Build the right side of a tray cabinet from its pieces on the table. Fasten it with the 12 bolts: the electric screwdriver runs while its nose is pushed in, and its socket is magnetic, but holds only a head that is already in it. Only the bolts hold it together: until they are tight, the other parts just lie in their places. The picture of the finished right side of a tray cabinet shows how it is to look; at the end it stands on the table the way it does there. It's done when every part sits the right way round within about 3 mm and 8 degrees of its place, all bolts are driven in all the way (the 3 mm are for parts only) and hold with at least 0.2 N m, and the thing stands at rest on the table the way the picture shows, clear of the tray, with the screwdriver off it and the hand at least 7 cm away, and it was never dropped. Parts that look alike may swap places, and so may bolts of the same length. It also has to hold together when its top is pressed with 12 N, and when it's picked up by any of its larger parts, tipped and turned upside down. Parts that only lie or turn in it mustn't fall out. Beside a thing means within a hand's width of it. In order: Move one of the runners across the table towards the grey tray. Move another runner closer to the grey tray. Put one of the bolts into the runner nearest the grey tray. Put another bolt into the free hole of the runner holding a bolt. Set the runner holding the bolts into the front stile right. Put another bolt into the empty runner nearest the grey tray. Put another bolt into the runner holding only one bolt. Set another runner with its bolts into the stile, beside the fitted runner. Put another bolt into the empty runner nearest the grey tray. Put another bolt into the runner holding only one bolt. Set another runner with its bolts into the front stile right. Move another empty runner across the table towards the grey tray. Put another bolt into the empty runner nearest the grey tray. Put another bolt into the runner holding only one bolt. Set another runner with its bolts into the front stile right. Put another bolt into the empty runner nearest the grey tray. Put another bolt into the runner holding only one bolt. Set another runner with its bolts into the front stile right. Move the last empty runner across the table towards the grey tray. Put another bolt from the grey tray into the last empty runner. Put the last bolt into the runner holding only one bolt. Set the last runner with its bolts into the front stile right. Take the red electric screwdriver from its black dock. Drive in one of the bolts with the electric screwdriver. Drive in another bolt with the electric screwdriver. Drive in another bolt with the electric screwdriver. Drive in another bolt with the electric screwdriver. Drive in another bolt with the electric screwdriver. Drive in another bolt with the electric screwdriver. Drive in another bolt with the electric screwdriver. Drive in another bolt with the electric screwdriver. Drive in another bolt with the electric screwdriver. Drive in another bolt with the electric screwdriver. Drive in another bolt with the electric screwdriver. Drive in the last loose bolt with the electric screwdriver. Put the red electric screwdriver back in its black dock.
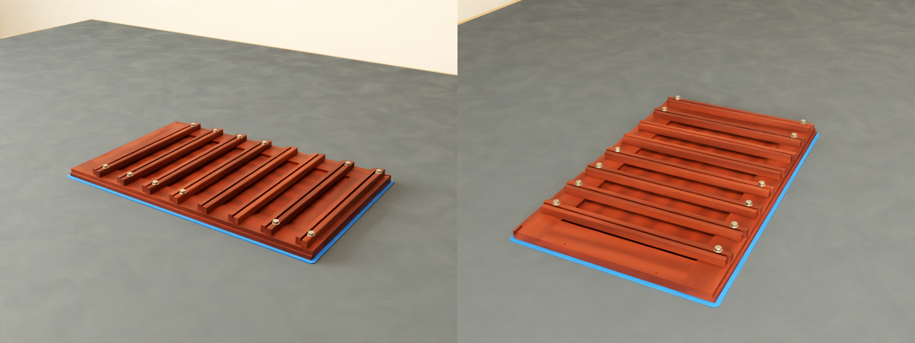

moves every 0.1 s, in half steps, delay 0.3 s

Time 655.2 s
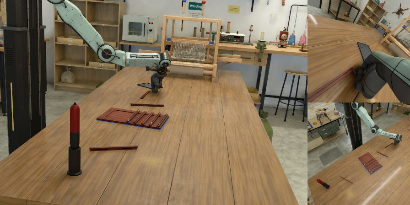C516 R511646797499600498481502598000t523548628i525565630m508553579r487551570e438581753

Ri500498499
Rt500501499i500499499m500500501r500499501
Rt500498500i500502500m500500505r500498505
Rt500495501i500505501r500498508
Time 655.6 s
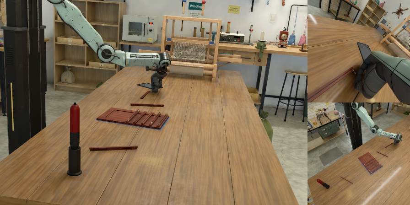C516 R511646797499600498481502598000t523549628i525564630m508553579r487551570e438581753

Rt500494501i499505501r500498508
Rm500500503r500500505
Rm499500506r500500502
Rm499500503
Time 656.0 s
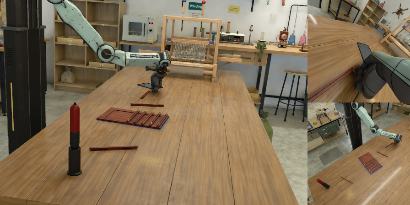C516 R511646797499600498481502598000t522547628i525567630m508553583r487549575e438581753

Rm500500503
hold
hold
Rm500500501
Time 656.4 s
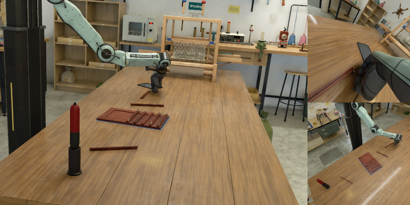C516 R511646797499600498481502598000t522542629i524570631m508552589r487548580e438581753

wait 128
R500496500
R500488500
R497480494500504500500t500501500
R493474479500514500500i500499500
R487478463500526500500t500502500i500497500
R480484447500538500500t500502499i500498499
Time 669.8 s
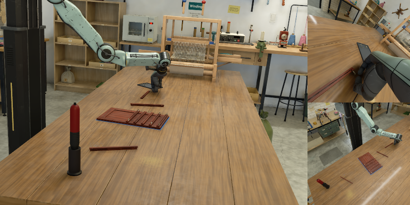C516 R511644797499600498481502598000t522542629i524570631m508552589r487548580e438581753

R476494437500542500500t500503499i500497499m500500497r500500497
R479506443500540500500t500503499i500498499m500499496r500500496
R484514457500532500500
R491520476500516500500i500498499m500500496r500500497
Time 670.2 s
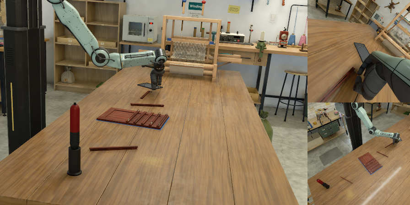C516 R508639788499600498504502600000t522544628i524568630m508552589r487548580e425591747

R496522490t500501500m500500496r500500497
Rt500501500r500501497
R500504500i500499500m500501497r500501497
Rt500501499r500501498
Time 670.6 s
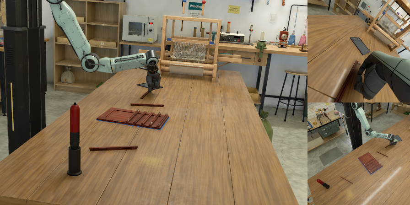C516 R505643780499600499522501597000t522547628i525566629m508552584r487548575e418595744

Rm500501498
Rt500502500i500499500r500501499
hold
R500504500
R500510500i500499500
R497510500
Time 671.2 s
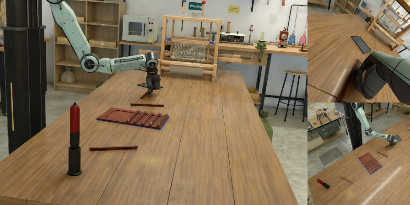C516 R505644780499600499522502598000t522548627i525565629m508553580r487550571e418595744

R492506500i500498499
R486502502t500502499
R484500504
R484500504
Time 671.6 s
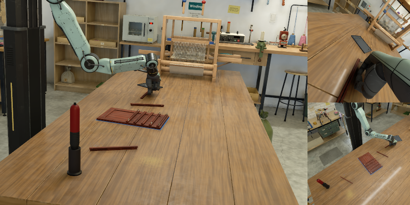C516 R504646780499600499522502598000t522548628i525565630m508553580r487550571e417595744

R484500504
R484502504
R486500502
R489494503t500501500i500499500m500500502r500499502
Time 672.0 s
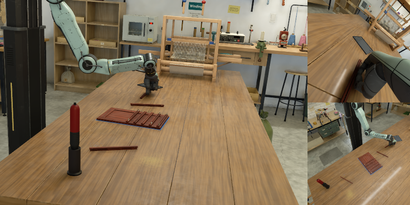C516 R501646781499600499522502598000t522548628i525564630m508553580r487550571e414597744

R493490501t500499500i500501500m500501504r500498505
R499486501t500495501i499505501m500501505r500499507
R503484500500500503500t500494501i499506501m499501505r500499507
R503486500m500500503
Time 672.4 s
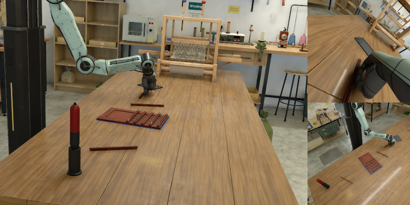C516 R498645781499600499522502598000t522548628i525564630m508553581r487550572e411598744

Rt500498500i500502500m500500503
hold
hold
Rm500499501
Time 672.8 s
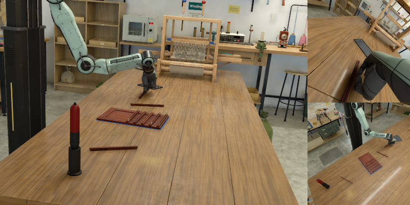C516 R498642782498600498522502598000t522543629i524570631m508554586r487548579e413597744

Rm500499501
Rm500499501
Rm500499501
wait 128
R506492503500498500500
R512482510500494503500
R525480526501486510500
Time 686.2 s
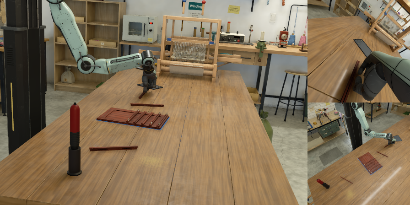C516 R498642782498600498522502598000t522543629i524570631m508552589r487548580e413597744

R534482539501478516500
R539484543500474517500
R533492538501478516500
R525498532503482511500
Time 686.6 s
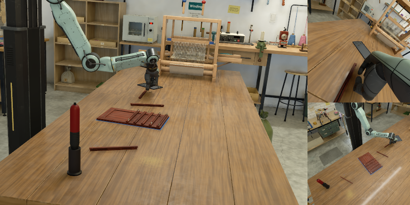C516 R502639786493600499514502599000t522543629i524570631m508552589r487548580e419594745

R522502529503484509500
R519504526503486509500
R514516517503492506500
R504526507
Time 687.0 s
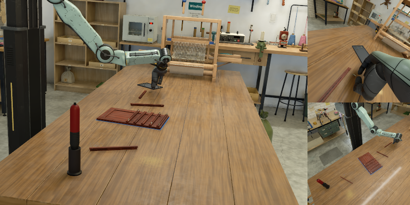C516 R509638794482598497496502600000t522543629i524570631m508552589r487548580e440578752

R499520501
hold
R500500500499500499500
hold
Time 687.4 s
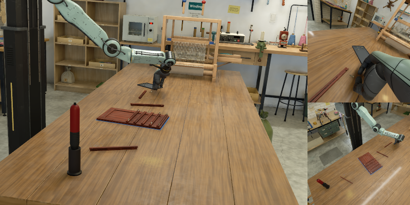C516 R510642797479598497492501600000t522543629i524570631m508552589r487548580e446573753

hold
hold
hold
hold
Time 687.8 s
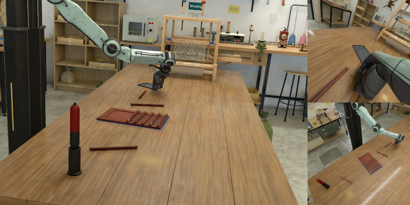C516 R510642797479598497492502600000t522543629i524570631m508552589r487548580e445573753

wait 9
R494502500500498500500
R486504500500496500500
R480508500500496500500
R480510500500496500500
R489512500
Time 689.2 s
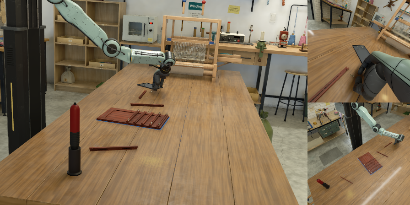C516 R509642797480598497491502600000t522543629i524570631m508552589r487548580e444574753

R496514498
hold
R500502500
hold
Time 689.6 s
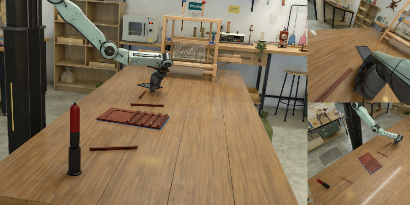C516 R506644797480598496489502599000t522543629i524570631m508552589r487548580e442577753

hold
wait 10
R500502500500496500500
R500504500500492500500
R501504501500490500500
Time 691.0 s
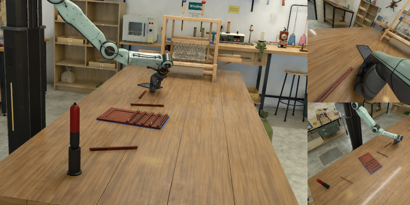C516 R506645797480598496489502599000t522543629i524570631m508552589r487548580e442576753

R501502501500490500500
hold
hold
hold
